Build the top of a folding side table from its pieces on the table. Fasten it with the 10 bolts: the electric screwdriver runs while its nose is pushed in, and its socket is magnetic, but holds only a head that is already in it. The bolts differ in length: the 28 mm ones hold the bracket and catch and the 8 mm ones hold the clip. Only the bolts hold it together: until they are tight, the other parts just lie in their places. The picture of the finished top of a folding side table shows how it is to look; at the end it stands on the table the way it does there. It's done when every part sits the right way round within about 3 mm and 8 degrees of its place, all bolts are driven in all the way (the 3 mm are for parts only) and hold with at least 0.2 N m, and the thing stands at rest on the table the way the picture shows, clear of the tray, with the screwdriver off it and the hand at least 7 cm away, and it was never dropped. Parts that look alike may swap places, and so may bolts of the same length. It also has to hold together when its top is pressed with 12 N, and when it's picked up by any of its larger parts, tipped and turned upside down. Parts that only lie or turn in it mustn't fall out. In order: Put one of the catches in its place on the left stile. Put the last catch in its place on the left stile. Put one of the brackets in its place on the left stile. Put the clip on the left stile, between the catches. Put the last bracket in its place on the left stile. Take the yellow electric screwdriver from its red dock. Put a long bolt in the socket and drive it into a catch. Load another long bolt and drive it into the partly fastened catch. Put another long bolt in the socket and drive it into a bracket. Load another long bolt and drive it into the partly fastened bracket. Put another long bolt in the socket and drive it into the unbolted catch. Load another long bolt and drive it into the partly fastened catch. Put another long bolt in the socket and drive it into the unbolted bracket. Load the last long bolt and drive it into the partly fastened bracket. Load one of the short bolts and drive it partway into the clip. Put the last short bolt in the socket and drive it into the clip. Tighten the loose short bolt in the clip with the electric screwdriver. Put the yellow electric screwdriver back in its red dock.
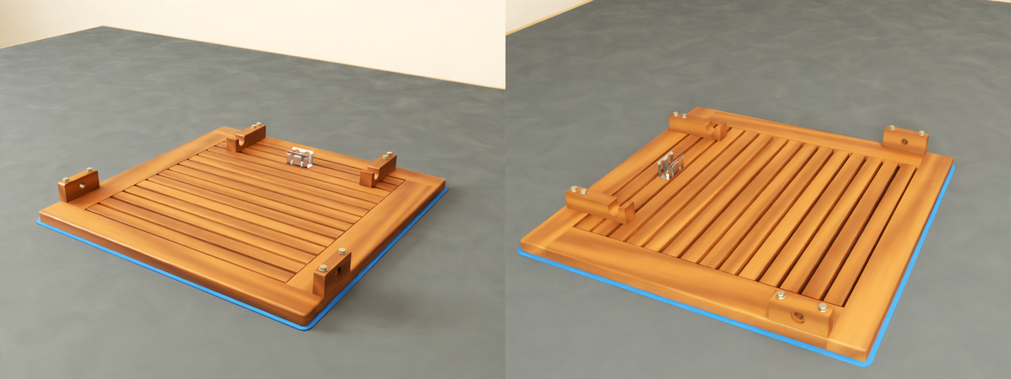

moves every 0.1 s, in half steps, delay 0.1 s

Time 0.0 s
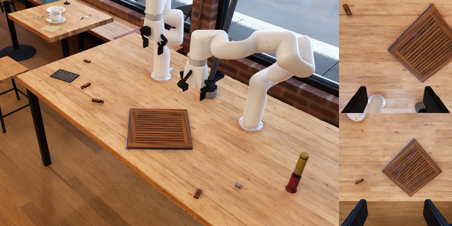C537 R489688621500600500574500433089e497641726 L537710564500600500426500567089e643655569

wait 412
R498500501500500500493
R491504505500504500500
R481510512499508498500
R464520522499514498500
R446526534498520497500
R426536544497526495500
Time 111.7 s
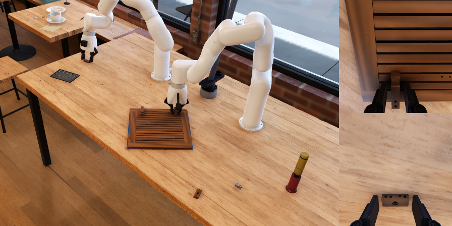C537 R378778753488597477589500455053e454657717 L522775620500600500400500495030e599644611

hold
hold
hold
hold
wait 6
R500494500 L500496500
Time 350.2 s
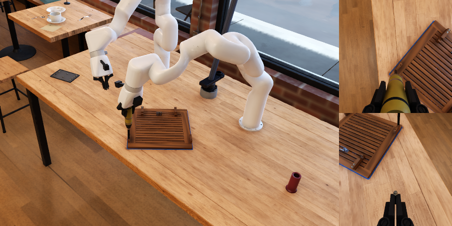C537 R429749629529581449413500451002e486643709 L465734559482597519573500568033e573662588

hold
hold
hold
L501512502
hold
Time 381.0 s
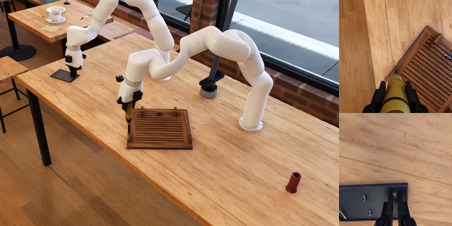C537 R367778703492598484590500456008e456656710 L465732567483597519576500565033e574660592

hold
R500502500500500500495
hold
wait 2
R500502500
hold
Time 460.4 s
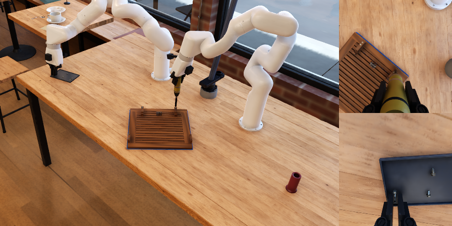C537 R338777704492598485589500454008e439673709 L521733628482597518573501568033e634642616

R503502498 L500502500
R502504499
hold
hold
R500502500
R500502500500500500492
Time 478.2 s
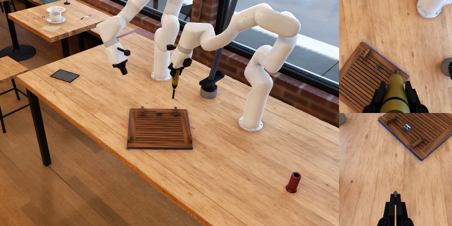C537 R449749670544583466439500421002e508641717 L517721630479595522579504561033e635642615

L435472531512544530500
L430472531511546533500
L429474530510544536500
L427476531510542539500
L430480531508540540500
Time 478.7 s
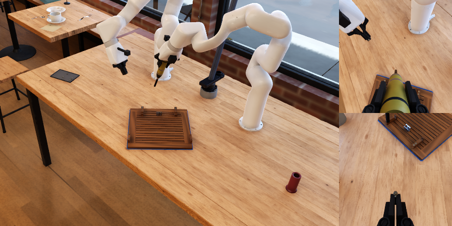C537 R449749670544583466439500421002e508641717 L500714638467584543594523526033e623641611

L432484530506538541500
L434486529505534542500
L439494531504528537500
L447508528502520527500
L461518524502512515500
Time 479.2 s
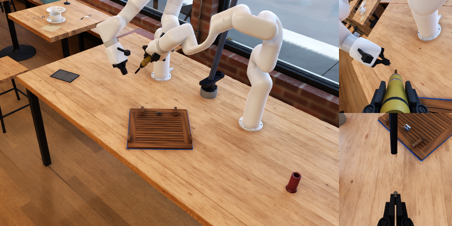C537 R449749670544583466439500421002e508641717 L483710646457568559584554498033e610642609

L473520521
L484516512502500503500
L493506507
L498498501
hold
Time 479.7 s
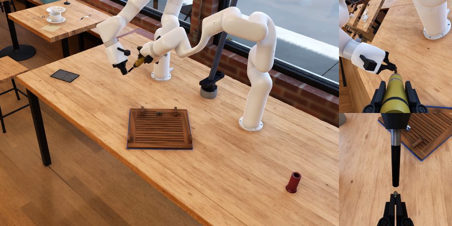C537 R449749670544583466439500421002e508641717 L476715650456565562580560495033e602644609

hold
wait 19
R502498499
R503494498
R506492494
R506490494
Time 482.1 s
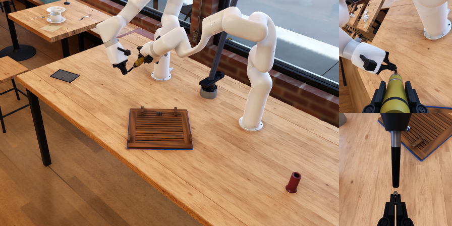C537 R449749670544583466439500421002e509641717 L476715650456565562580560495033e602644609

R507492496
R503490498
R503492498
R502492496
R503496498
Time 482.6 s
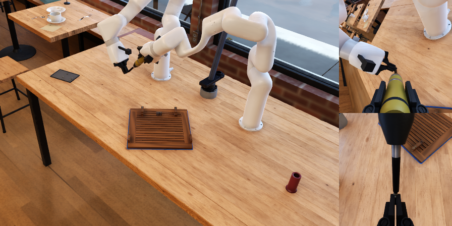C537 R450746669544583466439500421002e511642718 L476715650456565562580560495033e602644609

R503496498
R503496498
R503496498
hold
hold
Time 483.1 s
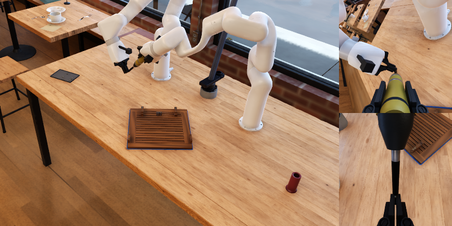C537 R451745668544583466439500420002e513642718 L476714650456564562580560495033e602643609

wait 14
R502500499500500500514
R502500499500500500508
hold
hold
hold
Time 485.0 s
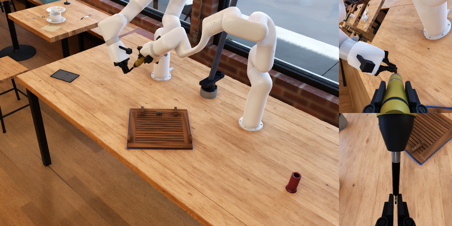C537 R451745668544583466439500421011e513642718 L476715650456565562580560495033e602644609

hold
hold
hold
R498498501
R494488506
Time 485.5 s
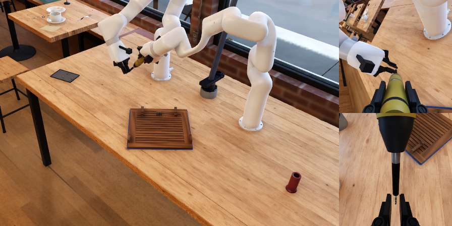C537 R451745668544583466439500421014e513642718 L476715650456565562580560495033e602644609

R486476511502502499500 L502498499
R474458519503506498500 L505494497
R464454522509514495506 L511488491
R456464520516530492500 L516484481497500499500
R457484517526546489500 L526486470495500496500
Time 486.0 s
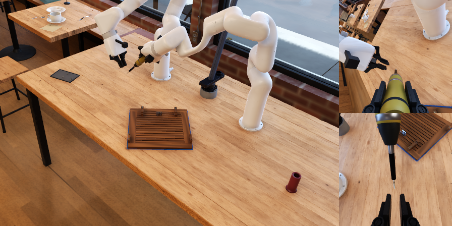C537 R445737672543584466433505426018e513642718 L478713649455565562580560495033e603643609

R455498514529556487500 L536492459495500491500
R454506512531560486500 L542496450494502490500
R452508513531562486500 L547500438493502488500
R452506511529562487500 L549504435492500486500
R452506511528562488500 L550504436489500486500
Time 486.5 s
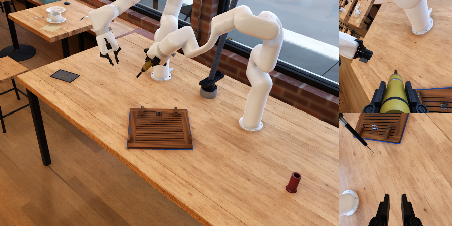C537 R433737676537587468408529472020e507641716 L488712636461572558585553491033e612641608

R455508511528562488500 L553506434489500486500
R455508514528562488500 L552504435490500487500
R455508514528564488500 L555506433491500485500
R455508514525566487500 L553506434491502485500
R456508513521564489500 L553506437491502485500
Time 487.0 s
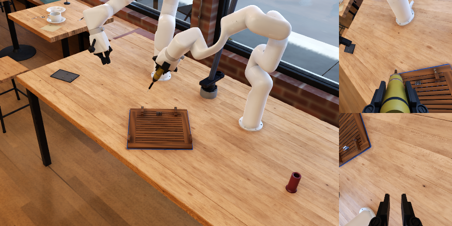C537 R421739679531591471414540534020e500641716 L501714620471582550591540486033e620641608

R456508513523564491500 L550504436490500487500
R456508513523566491500 L552502435489500486500
R457510510520566490500 L553502434489500486500
R456514513520568490500 L552502435489500486500
R456514513520568490500 L551502431490500487500
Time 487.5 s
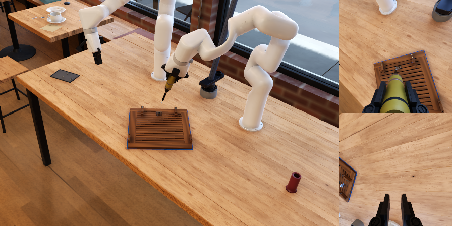C537 R410741682523593473454535581020e493641716 L515715603482589542595527483033e625641609

R457514515518566491500 L551504433491500485500
R457516515516568492500 L551502433489500486500
R456516513515568493500 L551502433489500486500
R458516512514568492500 L551502433490500487500
R458516512514568492500 L551502433490500487500
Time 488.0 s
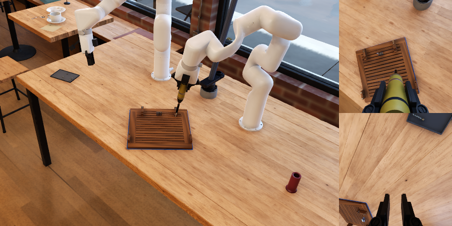C537 R399746686515596476512523597020e486642716 L528716586493594533597514482033e628641610

R460516511513568494500 L548502440490500487500
R461520510510568494500 L542506446490500487500
R459518509510570494500 L531514459494502490500
R461520510509568495500e474508507 L520524471496500493500
R459520509509570495500 L511532484
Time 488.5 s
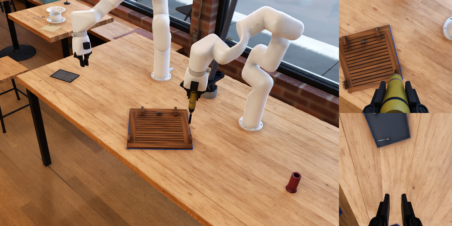C537 R388750688508597479568510573020e479644717 L539719572502596526598503481033e628641610

R457520515507570496500 L505532492499500498500
R461520513505568497500 L503526498
R460522515504570495500 L502516499
R459520514504570495500 L500506500
R460520511502570496500
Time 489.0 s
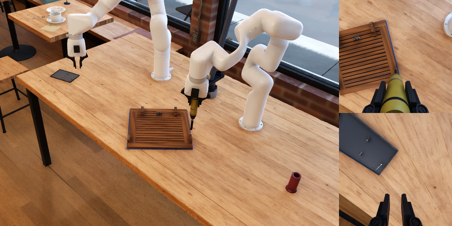C537 R377756692500598481598503519020e471647717 L540725571503597525598502481033e627641609

R459520509501570497500
R461526510501566497500
R464528506499560498500
R470534505500550500500
R478546499500532500500
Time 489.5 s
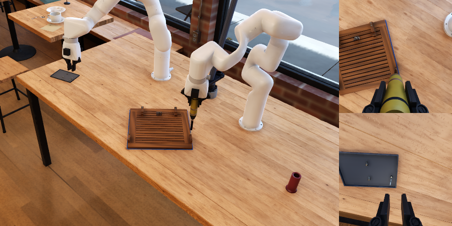C537 R367762694493598484592500461020e464650716 L540726571503597525598502481033e627641609

R486554492500518500500
R493548493
R496530498
R498512497
R502508499
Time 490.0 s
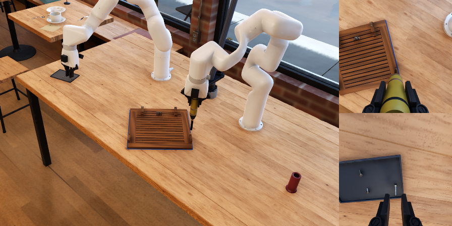C537 R364772693492599485587500451020e457655714 L540726571503597525598502481033e627641609

hold
hold
hold
R500498500
hold
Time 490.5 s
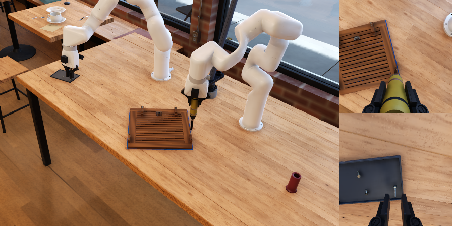C537 R364773693492599485587500451020e456655714 L540726571503597525598502481033e627641609

hold
hold
hold
hold
hold
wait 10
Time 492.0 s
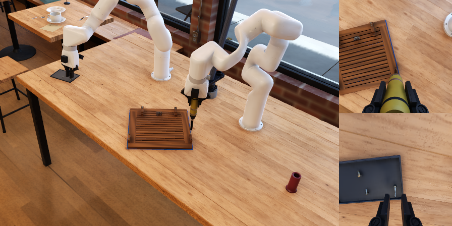C537 R364773693492599485587500451020e456655714 L540726571503597525598502481033e627641609

hold
hold
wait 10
L500500500
L499502498
L499506498
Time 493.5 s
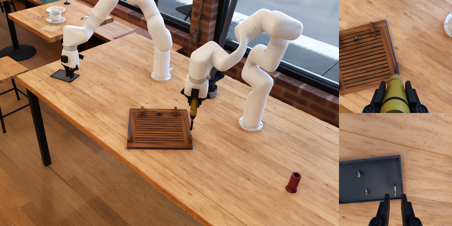C537 R364773693492599485587500451020e456655714 L540726571503597525598502481033e627641609

L500506500
L500508500
L501506502
L503504501
hold
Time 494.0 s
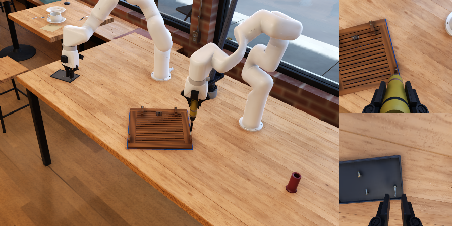C537 R364773693492599485587500451020e456655714 L540728571504597526598502481033e626641608

L499498498
hold
hold
hold
hold
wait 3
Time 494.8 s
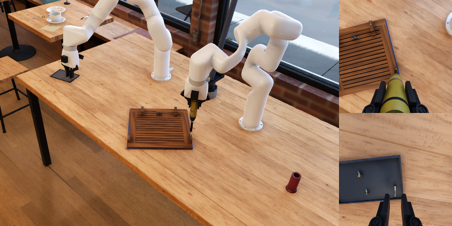C537 R364773693492599485587500451020e456655714 L540728571503597525598502481033e626641608

hold
hold
hold
hold
hold
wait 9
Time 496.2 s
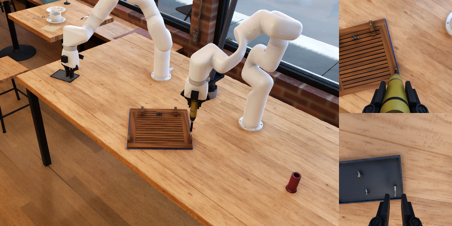C537 R364773693492599485587500451020e456655714 L540728571503597525598502481033e626641608

hold
R500500500500500500489
R500506500e495502508 L502504499
R497512499 L502510499
R497516499 L503514501
R494514499 L500512500
R497512499 L500508500
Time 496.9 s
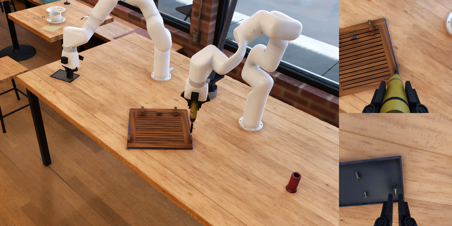C537 R364775693492599485587500451007e455656714 L540730571504597526598502481033e626641608

R500512500 L500508500
R497506499 L500506500
R496502500 L500504500
R497502502 L500502500
R497502502 L500502500
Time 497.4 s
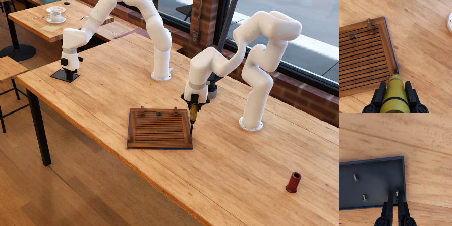C537 R363777693492599485587500451008e453658714 L540732571503597525598502481033e625641608

R498504504
R498504501
hold
hold
R502502499500500500492
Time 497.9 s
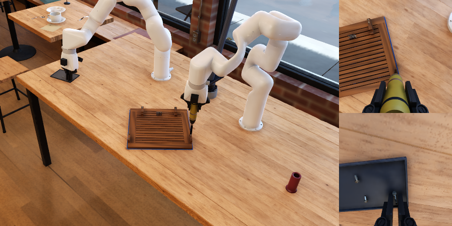C537 R363778693491599485587500451008e453658714 L540732571503597525598502481033e625641608

hold
hold
hold
R501494502
hold
R498502501
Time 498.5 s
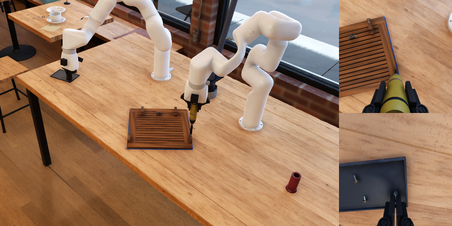C537 R363777693492599485587500451002e453658714 L540732571503597525598502481033e625641608

hold
hold
hold
hold
hold
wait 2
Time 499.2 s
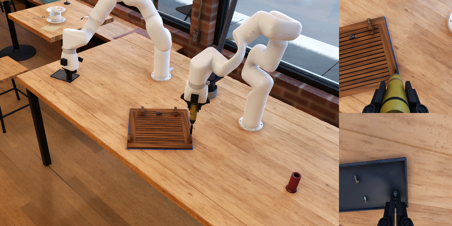C537 R363778693491598485587500451001e453658714 L540732571503597525598502481033e625641608

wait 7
L500498500
L500494500
hold
hold
L497500499
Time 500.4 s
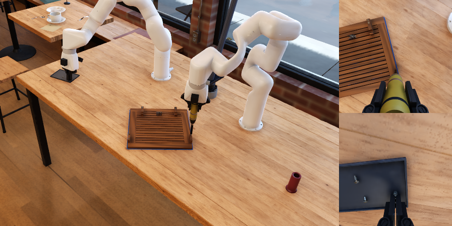C537 R363778693491599485587500451001e453658714 L540732571504597525598501481033e625641608

L497502499
L499504498
L500502500
hold
hold
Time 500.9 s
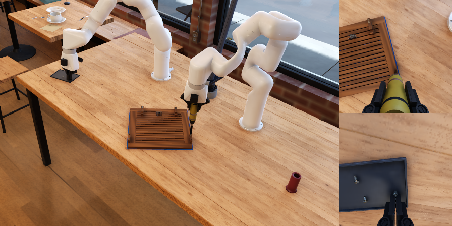C537 R363778693491599485587500451001e453658714 L540732571504597525598502481033e625641608

hold
hold
hold
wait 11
R500498500
R499486498 L500504500
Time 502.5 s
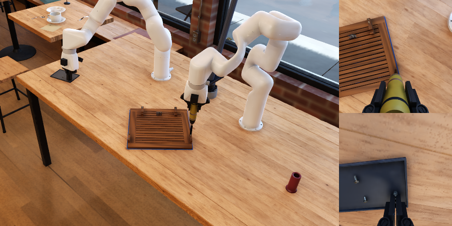C537 R363778693491599485587500451001e453658714 L540732571503597525598502481033e625641608

R501470497 L500508500
R501446497501494502500 L500510500
R509434495500482500500 L503510501
R519442486501464502500 L503510501
R530460477501446502500
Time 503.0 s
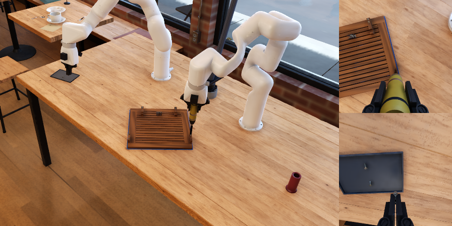C537 R364766692492598484591501458001e458654715 L540733571503597525598502481033e625641608

R539478471501436502500
R538478474499430503500
R539482471499428503500
R540484470498428504500
R539480471496428505500 L501508502
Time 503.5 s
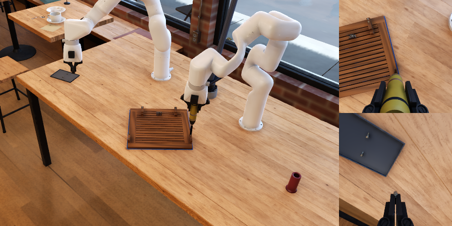C537 R374760685499598482598504517001e465650716 L540733571503597526598502481033e625641608

R540480473495430503500
R540480473495430503500
R540484473493430504500
R540484473491430505500
R539484471490430506500 L502508499
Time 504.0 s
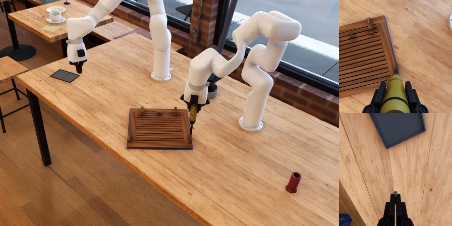C537 R384756678507597479569510572001e470647716 L540733571503597525598502481033e625641608

R540486470490430506500 L501508502
R541486472488430507500
R539484471488432507500 L501508502
R539486471486432508500
R539488469486430508500
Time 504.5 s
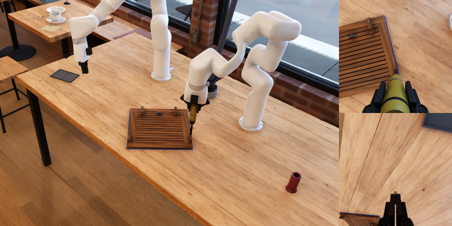C537 R394751671515596476513522597001e476645716 L540734571503597525598502481033e625641608

R539488471485430509500 L500508500
R539490471484432508500
R540496470482432509500 L502508499
R540494470480434510500
R542494469480432510500
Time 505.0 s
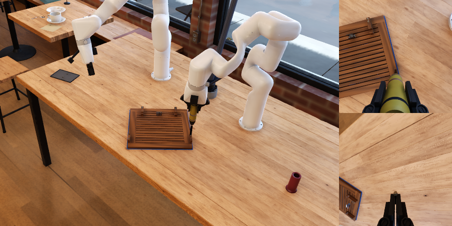C537 R405749663522594473453534581001e480644715 L540734571503597526598502481033e624641608

R540496470480434510500
R544498468479432511500 L501508502
R544498468476434510500
R540498470474434511500
R539500469474436511500
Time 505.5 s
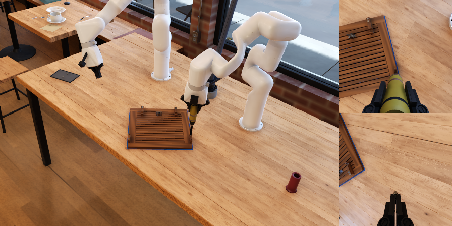C537 R416748655530591471414539532001e483643713 L540734571503597525598502481033e625641608

R541500468473436514500
R543502471473436514500 L501508502
R541502472471436513500
R543502471471436513500
R542502469471438513500
